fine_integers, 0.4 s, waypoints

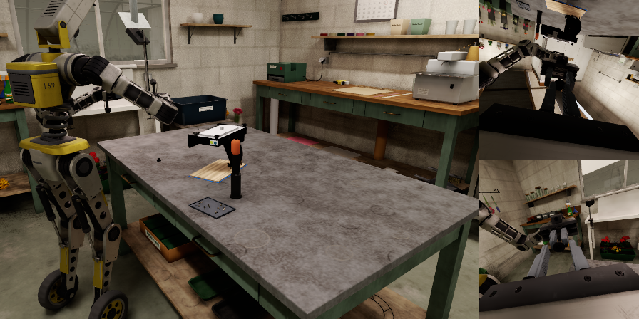R 421 -20 1060, 0 100 0, 100 0 -1, 38. L 420 13 1061, 0 -100 0, 100 0 0, 14. Base. Camera -930 -1355 1336, 84 44 -32, 46 -89 0
42055,-2000,106002,-12080,-12018,-12046,3836,42020,1287,106076,12120,12089,-12137,1383,0,0,0

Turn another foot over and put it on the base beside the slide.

42069,-1731,106010,-12084,-12022,-12059,3236,42018,1289,106077,12119,12089,-12138,716,0,0,-1
